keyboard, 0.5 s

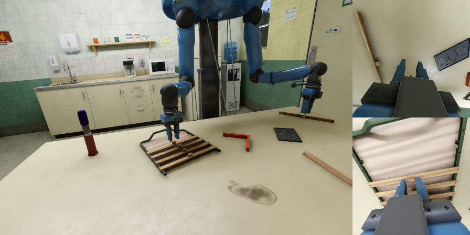R -42 357 729, 0 100 1, 87 0 50, 28. L 693 332 885, -17 98 -8, -84 -19 -52, 31. Base. Camera 412, -3 33 94, 100 8 0

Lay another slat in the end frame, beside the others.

L> d90 f13 w43 i4 q8 l8 x3
